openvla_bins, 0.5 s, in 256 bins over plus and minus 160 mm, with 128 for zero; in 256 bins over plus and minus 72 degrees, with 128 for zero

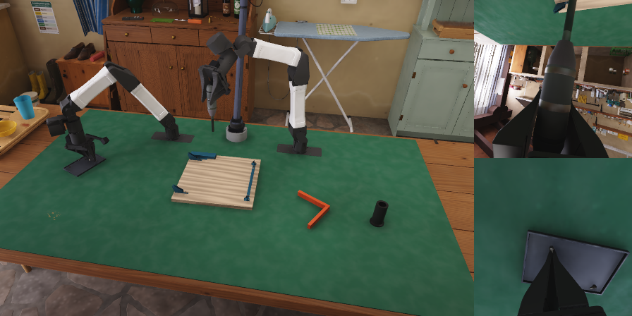R -615 6 1546, 1 82 58, -15 57 -81, 1. L -107 -208 1310, -51 81 -30, 82 33 -47, 35. Camera 916, 0 -82 -58

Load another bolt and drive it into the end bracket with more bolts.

129 110 115 128 128 128 0 128 128 128 128 128 128 85
